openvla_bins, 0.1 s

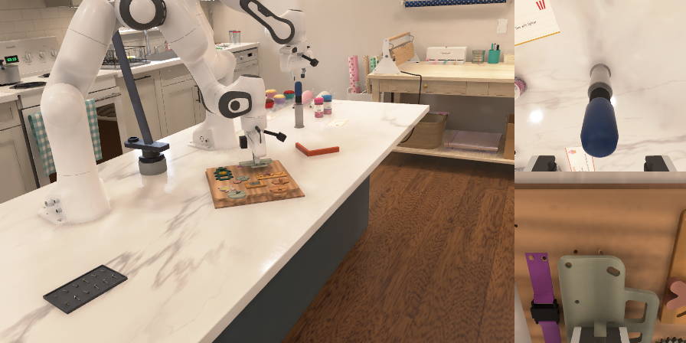R -3 -45 1577, 6 93 35, 20 33 -92, 7. L 184 -429 2066, 6 93 35, -68 30 -67, 64. Camera 567, -6 -94 -35

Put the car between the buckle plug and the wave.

128 131 130 128 128 128 0 128 133 130 128 128 128 203
